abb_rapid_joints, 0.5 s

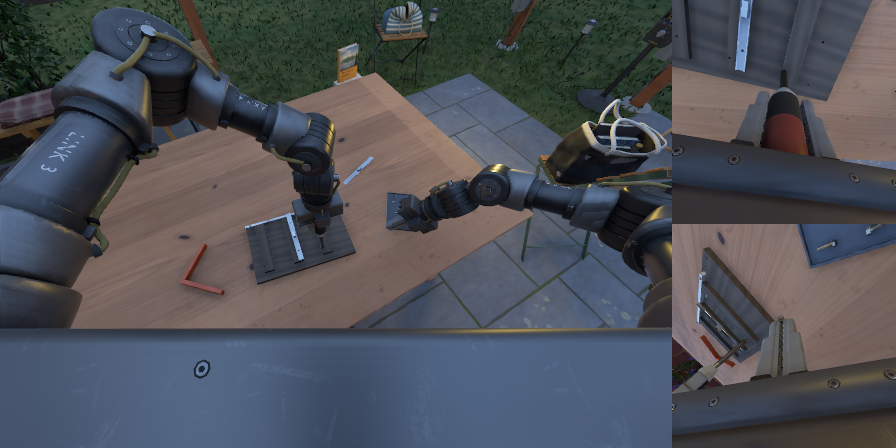R joints 58 43 -89 94 -39 -2 -34, 495 -166 86, 11 59 -80, -25 -76 -60, 2. L joints 93 1 -123 99 -57 -1 26, 452 42 151, 0 0 -100, 34 -94 0, 32. Torso joints 832. Base. Head 0 60. Camera 116 0 751, 50 0 -87, 0 -100 0
T_ROB_R: MoveAbsJ [57.9,43.4,-89.3,94.5,-38.8,-1.7,-33.9], vmax, fine, tool0;
T_ROB_R: g_MoveTo 1.7;
T_ROB_L: MoveAbsJ [93.2,0.6,-122.5,98.6,-57.4,-1.2,26.5], vmax, fine, tool0;
T_ROB_L: g_MoveTo 31.8;
Set_torso [832.2];
Set_base [0.0,0.0,0.0];
Set_head [-0.1,60.0];

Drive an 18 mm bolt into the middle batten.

T_ROB_R: MoveAbsJ [53.4,49.2,-92.4,98.3,-21.8,8.9,-68.3], vmax, fine, tool0;
T_ROB_R: g_MoveTo 0.0;
T_ROB_L: MoveAbsJ [92.9,0.7,-122.7,98.4,-57.1,-1.5,26.2], vmax, fine, tool0;
T_ROB_L: g_MoveTo 10.4;
Set_base [-0.1,0.0,0.0];
Set_head [0.0,60.0];
